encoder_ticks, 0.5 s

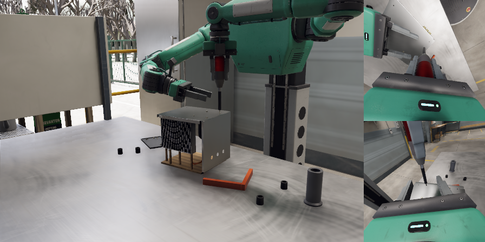R joints 63 26 -77 85 -39 64 -86, 521 63 248, -48 84 -24, 87 50 0, 64. L joints 99 35 -94 115 -83 88 124, 496 105 316, -1 0 -100, -69 72 0, 34. Torso joints 689. Camera 1343 864 438, -64 -73 -24, -75 67 -3
2760,2347,1169,3014,1607,2775,1072,64,3171,2449,976,3359,1100,3047,3454,34,689

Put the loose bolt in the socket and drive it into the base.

2762,2348,1170,3017,1608,2774,1074,64,3178,2450,966,3361,1103,3040,3454,24,687
